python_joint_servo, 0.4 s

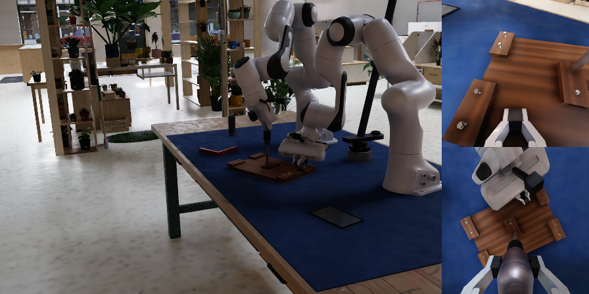R joints 26 13 13 122 12 64 -148, 433 -19 197, -37 0 -93, 0 100 0, 34. L joints 66 31 5 132 -65 62 -17, 314 14 30, 65 49 -58, 60 -80 0, 0. Camera 1181 1678 610, -30 -92 -26, -95 32 -3
right.servo_j([0.454, 0.221, 0.220, 2.124, 0.204, 1.114, -2.582])
right.gripper.move(0.034)
left.servo_j([1.149, 0.541, 0.079, 2.312, -1.135, 1.090, -0.296])
left.gripper.move(0.000)

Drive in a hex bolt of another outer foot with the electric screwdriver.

right.servo_j([0.454, 0.230, 0.220, 2.130, 0.206, 1.098, -2.587])
right.gripper.move(0.000)
left.servo_j([1.148, 0.550, 0.078, 2.311, -1.138, 1.084, -0.291])
